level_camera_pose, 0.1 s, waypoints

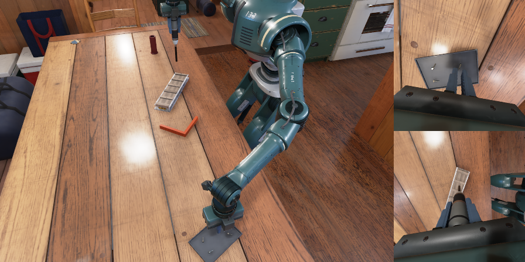R -109 515 1231, 0 100 0, 96 0 27, 30. L 73 789 378, 0 100 1, 94 -1 34, 10. Base. Camera 822, 0 69 72, 100 0 0
R473629558500600500596500527030 L518697345500600501594499534010 B500500500

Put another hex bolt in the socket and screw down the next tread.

R473628558500600500596500527000 L518701345500600500594500534010
